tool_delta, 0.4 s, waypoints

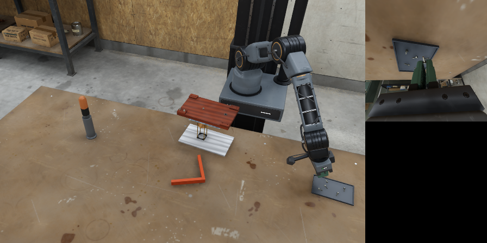R 529 922 786, 38 93 1, -4 0 100, 6. Base. Camera 979, 0 65 76, 100 0 0

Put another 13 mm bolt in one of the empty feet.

R600519373516474517494 B500500500
